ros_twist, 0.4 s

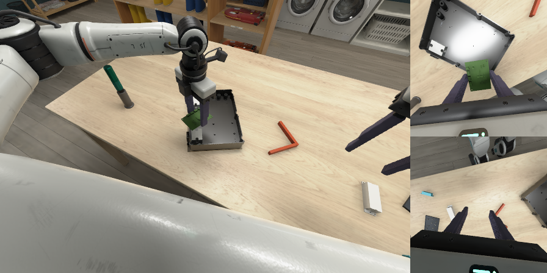R 369 -301 262, 0 0 -100, 56 83 0, 64. L 479 132 149, 0 0 -100, -59 -81 0, 66. Base. Camera 138 17 571, 53 13 -84, 24 -97 0

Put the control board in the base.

right_twist: {linear: {x: 0.000, y: 0.000, z: 0.000}, angular: {x: 0.00, y: 0.00, z: 0.00}}
right_gripper: {position: 0.064}
left_twist: {linear: {x: 0.070, y: -0.107, z: -0.068}, angular: {x: 0.01, y: -0.02, z: -0.67}}
left_gripper: {position: 0.059}
cmd_vel: {linear: {x: 0.000, y: 0.000}, angular: {z: 0.000}}
